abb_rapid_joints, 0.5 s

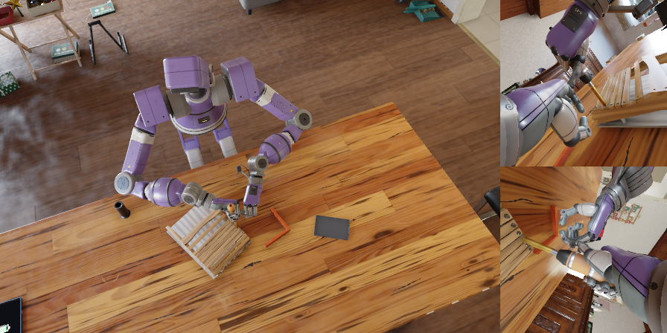R joints 70 41 -56 114 42 -32 -61, 573 -17 963, 92 16 -37, -19 98 -5, 0, tips 64 97 78, 21 32 75, 5 28 62, -11 27 52. L joints 58 45 -60 122 4 -45 51, 500 43 862, 39 -22 -89, -78 44 -45, 2, tips 18 -34 106, 18 -60 108, 7 -43 74, -10 -40 66. Torso joints 418. Base. Camera 1224 -98 2397, -52 12 -84, 34 94 -7
T_ROB_R: MoveAbsJ [70.4,41.2,-56.1,113.7,42.1,-32.2,-61.5], vmax, fine, tool0;
T_ROB_R: g_MoveTo 0.0;
T_ROB_R: Set_thumb [64.1,96.7,78.0];
T_ROB_R: Set_index [21.3,31.6,75.1];
T_ROB_R: Set_middle [5.1,28.3,61.9];
T_ROB_R: Set_ring [-11.3,27.5,52.3];
T_ROB_L: MoveAbsJ [58.1,44.9,-60.2,121.6,4.2,-45.4,51.2], vmax, fine, tool0;
T_ROB_L: g_MoveTo 2.2;
T_ROB_L: Set_thumb [17.7,-34.4,106.2];
T_ROB_L: Set_index [18.2,-59.7,107.6];
T_ROB_L: Set_middle [6.5,-43.4,73.7];
T_ROB_L: Set_ring [-10.0,-40.2,65.9];
Set_torso [418.1];
Set_base [0.0,0.0,0.0];

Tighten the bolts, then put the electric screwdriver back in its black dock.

T_ROB_R: MoveAbsJ [69.8,40.8,-55.7,113.9,40.6,-32.7,-60.8], vmax, fine, tool0;
T_ROB_R: Set_thumb [64.4,95.5,79.9];
T_ROB_R: Set_index [20.9,31.5,69.4];
T_ROB_R: Set_middle [5.7,30.2,59.1];
T_ROB_R: Set_ring [-11.5,29.7,50.2];
T_ROB_L: MoveAbsJ [58.3,44.8,-60.2,122.0,4.2,-45.7,51.0], vmax, fine, tool0;
T_ROB_L: g_MoveTo 2.7;
T_ROB_L: Set_thumb [17.7,-34.5,106.2];
T_ROB_L: Set_index [18.1,-61.6,108.0];
T_ROB_L: Set_middle [6.5,-43.5,73.8];
T_ROB_L: Set_ring [-10.0,-40.1,65.4];
Set_base [0.0,0.1,0.0];
